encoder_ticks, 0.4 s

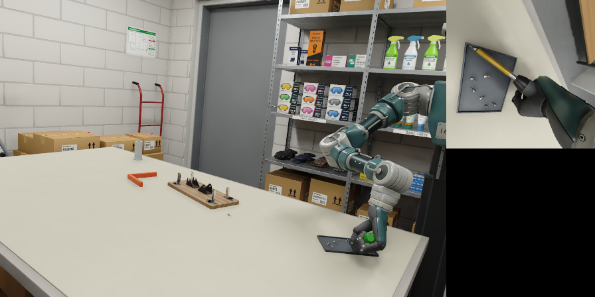R joints 49 29 -64 84 36 -84 -53, 589 -158 31, 35 -70 -62, 6 68 -73, 0, tips 35 64 103, 20 38 67, 5 37 67, -10 34 62, -22 32 59. Torso joints 699. Base. Camera 1483 64 420, -79 -58 -18, -60 79 9
2610,2374,1323,3008,2452,1088,1445,0,35,64,103,20,38,67,5,37,67,-10,34,62,-22,32,59,699,0,0,2048

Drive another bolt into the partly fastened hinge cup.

2603,2384,1325,3025,2454,1085,1448,0,34,65,102,21,46,56,5,45,61,-11,44,55,-22,40,49,699,0,0,2048
